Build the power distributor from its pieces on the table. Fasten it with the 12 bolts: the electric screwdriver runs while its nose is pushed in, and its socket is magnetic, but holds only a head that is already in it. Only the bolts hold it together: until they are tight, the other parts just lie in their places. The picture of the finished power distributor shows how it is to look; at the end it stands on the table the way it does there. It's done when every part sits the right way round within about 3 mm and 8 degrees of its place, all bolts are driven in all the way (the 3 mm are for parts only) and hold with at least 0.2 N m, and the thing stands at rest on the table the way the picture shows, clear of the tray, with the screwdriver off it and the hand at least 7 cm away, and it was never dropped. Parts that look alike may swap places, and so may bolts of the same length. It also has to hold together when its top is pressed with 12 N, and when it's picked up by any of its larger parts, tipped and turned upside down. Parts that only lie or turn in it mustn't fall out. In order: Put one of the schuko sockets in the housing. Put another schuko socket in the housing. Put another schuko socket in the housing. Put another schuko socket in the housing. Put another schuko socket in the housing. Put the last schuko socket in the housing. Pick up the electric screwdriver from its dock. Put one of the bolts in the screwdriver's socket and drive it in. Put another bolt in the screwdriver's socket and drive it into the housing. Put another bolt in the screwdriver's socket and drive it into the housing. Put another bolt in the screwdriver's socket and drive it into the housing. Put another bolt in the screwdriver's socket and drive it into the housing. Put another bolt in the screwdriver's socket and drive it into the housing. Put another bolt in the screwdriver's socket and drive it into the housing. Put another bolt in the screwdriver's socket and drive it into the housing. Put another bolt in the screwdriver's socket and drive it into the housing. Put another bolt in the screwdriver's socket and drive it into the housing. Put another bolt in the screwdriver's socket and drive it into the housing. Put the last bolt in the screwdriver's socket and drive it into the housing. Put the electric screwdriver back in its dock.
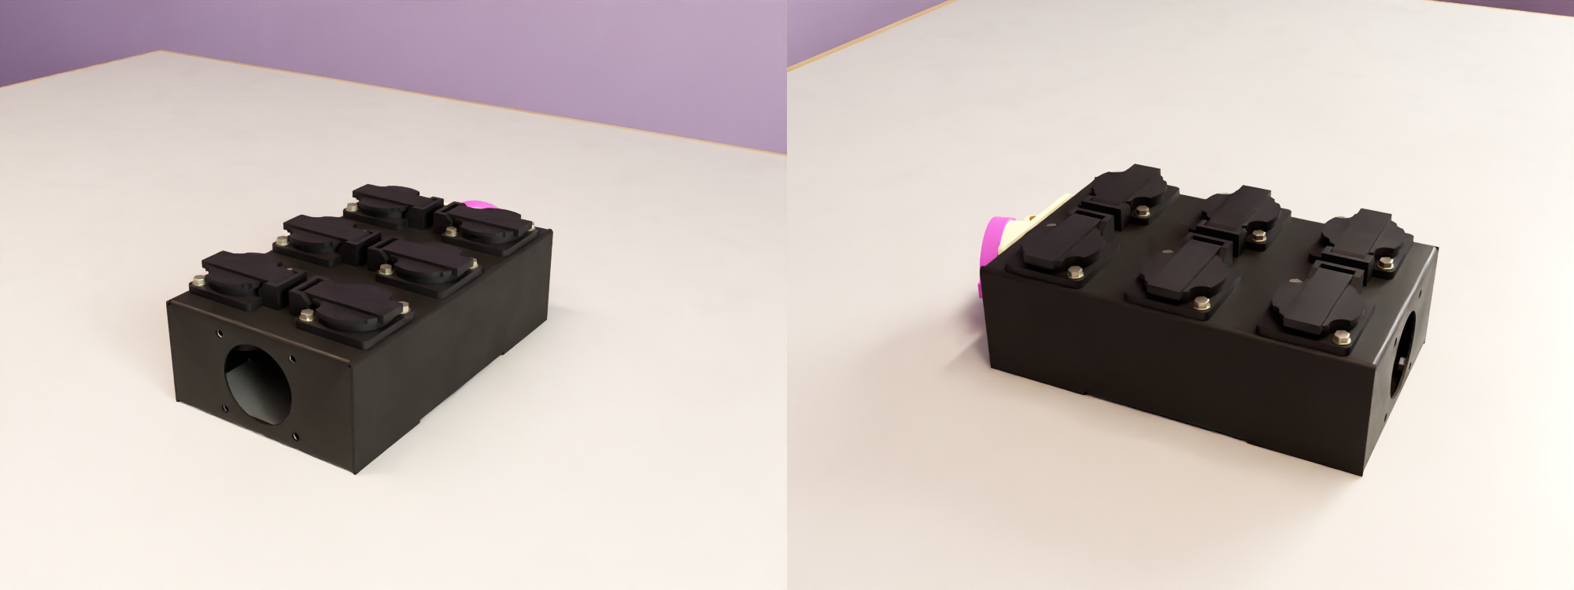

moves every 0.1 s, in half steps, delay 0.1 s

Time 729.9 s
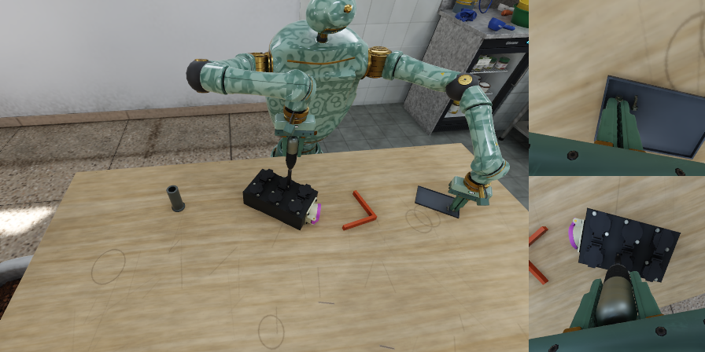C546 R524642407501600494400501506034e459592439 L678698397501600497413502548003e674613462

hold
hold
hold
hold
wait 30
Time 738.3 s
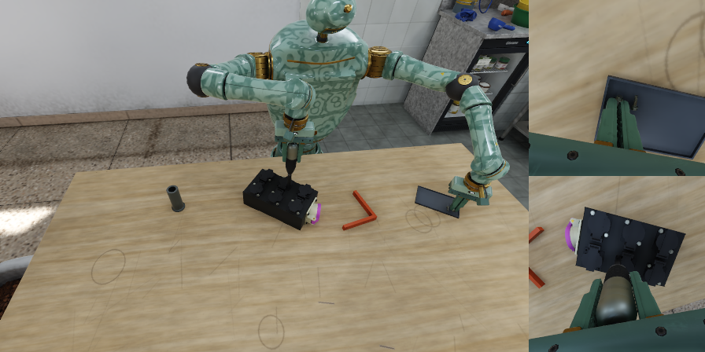C546 R524647406501600494400501506034e459595438 L678698397501600497413503548003e674613462

hold
hold
hold
hold
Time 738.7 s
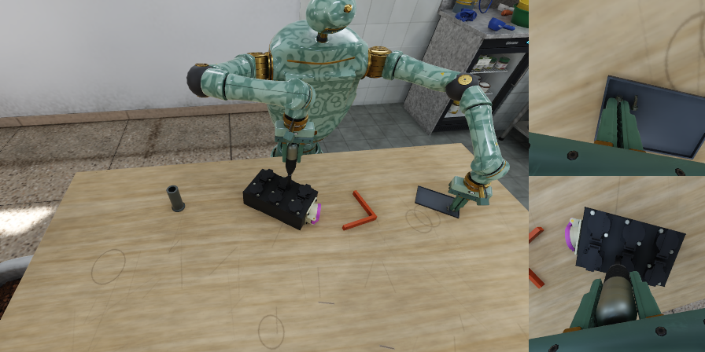C546 R524648406501600494400501506034e459595438 L678698397501600497413503548003e674613462

hold
hold
R500510500
hold
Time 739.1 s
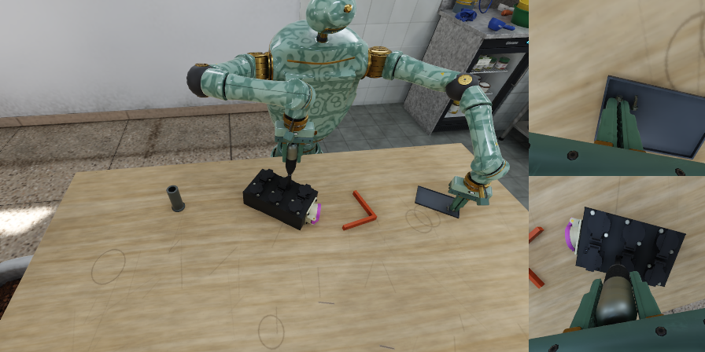C546 R524648406501600494400501506034e458595438 L678698397501600496413503548003e674613462

hold
hold
R500508500
hold
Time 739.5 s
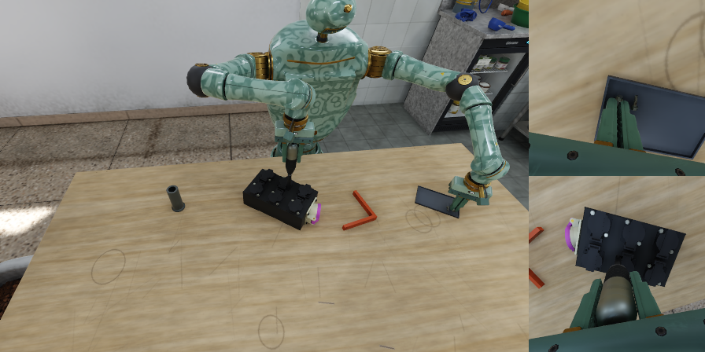C546 R524648406501600494400501506034e459595438 L678698397501600497413503548003e674613462

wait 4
Re498532494
hold
hold
hold
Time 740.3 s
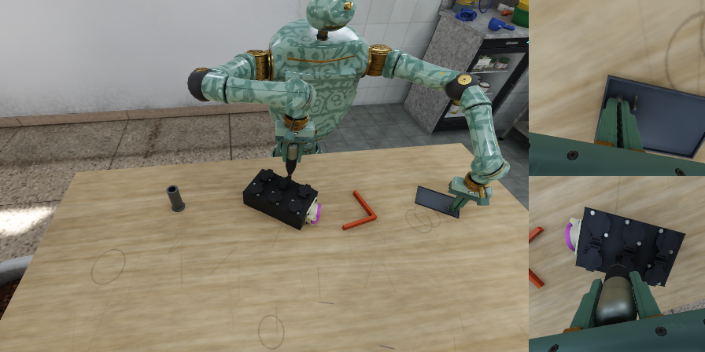C546 R524648406501600494400501506034e458598437 L678698397501600496413502548003e673613461

hold
hold
hold
R500506500 L498496501
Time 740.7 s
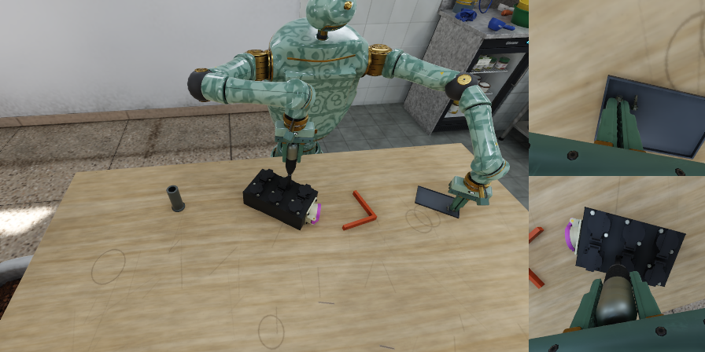C546 R524648406501600494400501506034e458598437 L678698397501600497413503549003e673613461

R500498500 L498480501e501482504
R500486500 L492458501497502503500
R501470502 L468442506492508512500e521454526
R503450501 L441444513485512521500
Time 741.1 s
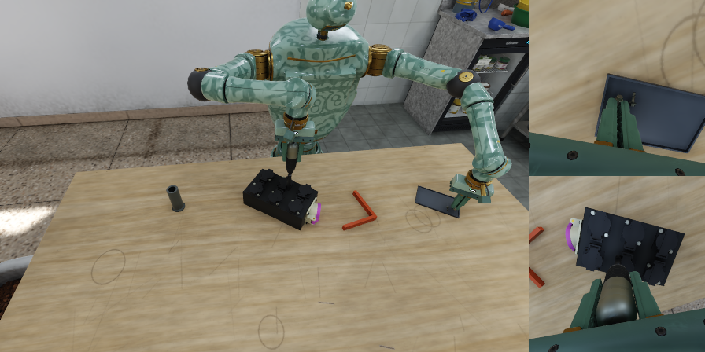C546 R524646406501600495400501506034e459597437 L676693397499600495413502550003e675606464

R508426503 L414460517480516531500
R524426506 L398476519476520537500
R555456513 L391486519472522539500
R578486517 L390488520473522541500
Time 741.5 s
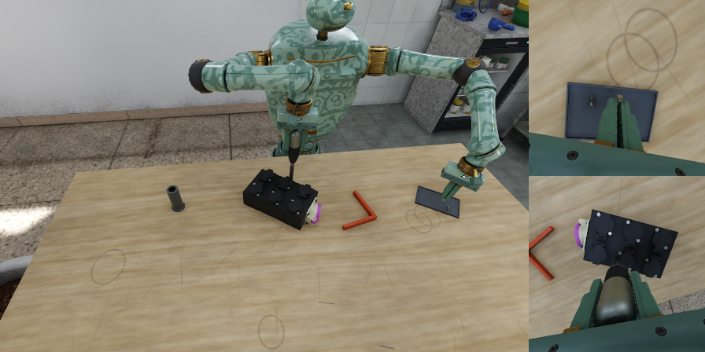C546 R528633407501600494400501506034e464589437 L658685400476595481421492561003e683605475

R589500519 L390486520473522541500
R590500520 L390484522473522541500e519530531
R590502520 L391484524471522541500
R587502519 L390484526471522541500
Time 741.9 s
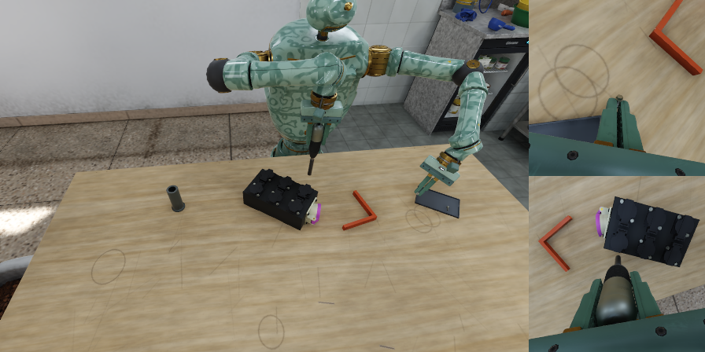C546 R547633411500600494400501506034e481588432 L635683404447580470435485575003e687612481

R586502516 L392484526472522539500
R577500515 L392482526472522539500
R556500512 L392480526473520541500e494572507
R535498508 L394480527473520541500e488590509
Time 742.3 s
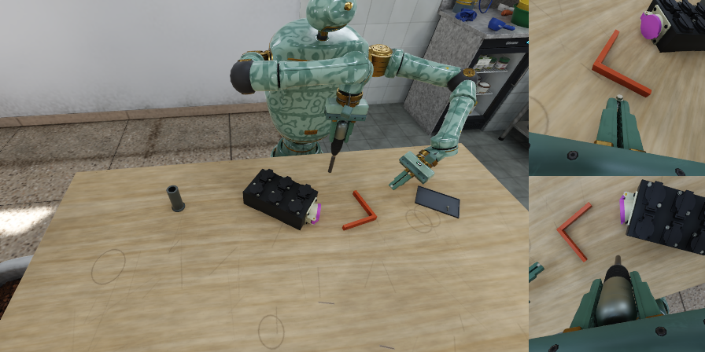C546 R564633414500600495400501506034e495588430 L612680409423555467452486587003e687623483

R514498503 L394480527470522540500e480602508
L394480527470522540500e468612506
R498498501 L398480525474520538500e455616505
L410484523477516535500e446608506
